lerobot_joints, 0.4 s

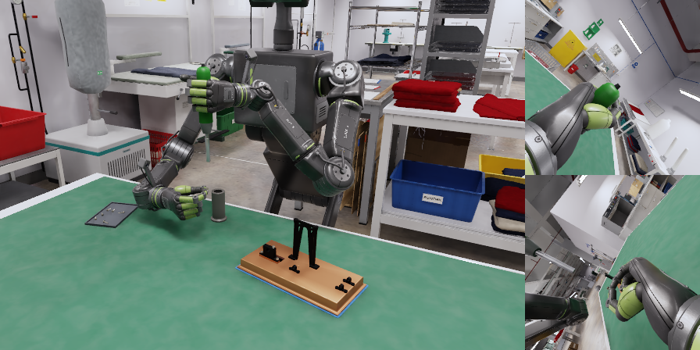R joints 24 19 -30 74 129 -62 -1, 450 -3 135, -49 85 19, 86 50 0, 0, tips 17 39 106, 19 52 108, 6 43 71, -10 41 63, -21 40 57. L joints 43 11 -49 128 -15 -66 129, 481 -62 406, 49 -87 6, -86 -49 -13, 0, tips 35 -63 103, 20 -36 71, 5 -35 70, -9 -30 66, -22 -29 64. Torso joints 389. Base. Camera 1270 567 562, -83 -42 -36, -46 89 1
{"right_j1.pos": 23.7, "right_j2.pos": 19.2, "right_j3.pos": -30.0, "right_j4.pos": 73.8, "right_j5.pos": 129.1, "right_j6.pos": -62.5, "right_j7.pos": -1.4, "right_grip.pos": 0, "right_thumb_x.pos": 17.4, "right_thumb_y.pos": 38.6, "right_thumb_z.pos": 105.8, "right_index_x.pos": 19.2, "right_index_y.pos": 51.6, "right_index_z.pos": 107.5, "right_middle_x.pos": 6.4, "right_middle_y.pos": 43.4, "right_middle_z.pos": 70.9, "right_ring_x.pos": -9.8, "right_ring_y.pos": 41.1, "right_ring_z.pos": 62.8, "right_little_x.pos": -21.4, "right_little_y.pos": 39.7, "right_little_z.pos": 56.6, "left_j1.pos": 43.1, "left_j2.pos": 11.3, "left_j3.pos": -48.6, "left_j4.pos": 128.0, "left_j5.pos": -15.2, "left_j6.pos": -66.1, "left_j7.pos": 129.1, "left_grip.pos": 0, "left_thumb_x.pos": 35.5, "left_thumb_y.pos": -62.9, "left_thumb_z.pos": 103.0, "left_index_x.pos": 19.7, "left_index_y.pos": -35.9, "left_index_z.pos": 70.7, "left_middle_x.pos": 5.3, "left_middle_y.pos": -34.8, "left_middle_z.pos": 70.3, "left_ring_x.pos": -8.7, "left_ring_y.pos": -30.0, "left_ring_z.pos": 65.6, "left_little_x.pos": -21.6, "left_little_y.pos": -28.9, "left_little_z.pos": 64.3, "t1.pos": 389.2, "forward.pos": 0.0, "left.pos": 0.0, "turn_left.pos": 0.0}

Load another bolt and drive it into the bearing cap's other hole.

{"right_j1.pos": 23.0, "right_j2.pos": 18.0, "right_j3.pos": -29.6, "right_j4.pos": 73.4, "right_j5.pos": 129.9, "right_j6.pos": -62.5, "right_j7.pos": -1.6, "right_grip.pos": 0, "right_thumb_x.pos": 17.4, "right_thumb_y.pos": 39.7, "right_thumb_z.pos": 105.5, "right_index_x.pos": 19.3, "right_index_y.pos": 49.7, "right_index_z.pos": 106.7, "right_middle_x.pos": 6.2, "right_middle_y.pos": 43.8, "right_middle_z.pos": 70.6, "right_ring_x.pos": -9.8, "right_ring_y.pos": 41.2, "right_ring_z.pos": 62.9, "right_little_x.pos": -20.5, "right_little_y.pos": 39.5, "right_little_z.pos": 55.9, "left_j1.pos": 43.4, "left_j2.pos": 11.3, "left_j3.pos": -48.6, "left_j4.pos": 128.1, "left_j5.pos": -14.7, "left_j6.pos": -66.6, "left_j7.pos": 128.8, "left_grip.pos": 0, "left_thumb_x.pos": 34.3, "left_thumb_y.pos": -65.5, "left_thumb_z.pos": 101.2, "left_index_x.pos": 21.3, "left_index_y.pos": -43.8, "left_index_z.pos": 56.0, "left_middle_x.pos": 5.3, "left_middle_y.pos": -44.8, "left_middle_z.pos": 54.8, "left_ring_x.pos": -10.7, "left_ring_y.pos": -44.0, "left_ring_z.pos": 54.8, "left_little_x.pos": -20.5, "left_little_y.pos": -38.9, "left_little_z.pos": 47.3, "t1.pos": 389.3, "forward.pos": 0.0, "left.pos": -0.1, "turn_left.pos": 0.0}
